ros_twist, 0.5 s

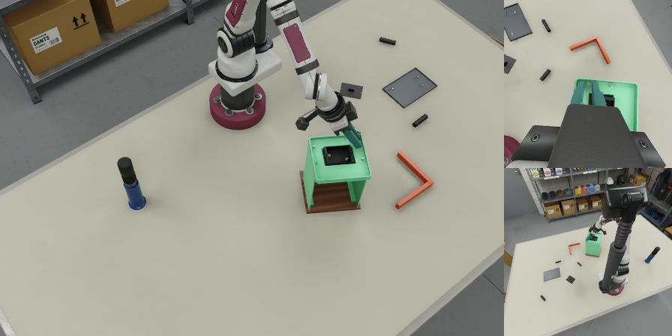R 394 82 961, 29 41 -86, 85 -53 3, 15. Camera 899 -643 2135, -43 33 -84, 61 79 0

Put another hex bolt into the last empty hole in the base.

twist: {linear: {x: -0.013, y: -0.016, z: 0.046}, angular: {x: 0.00, y: 0.00, z: 0.00}}
gripper: {position: 0.015}
